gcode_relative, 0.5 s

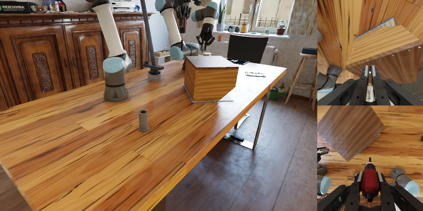R 304 -103 422, 0 0 -100, 6 -100 0, 31. L 324 126 258, 11 -45 -88, 96 26 -1, 6. Camera 989 -1129 489, -58 69 -43, 76 64 1

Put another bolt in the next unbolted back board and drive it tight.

T1 G91 G1 X0.0 Y0.0 Z0.0 A0.0 B0.0 C0.0 S20.0
T2 G91 G1 X-21.6 Y-44.1 Z-2.4 A-4.4 B-2.1 C-0.6 S0.2
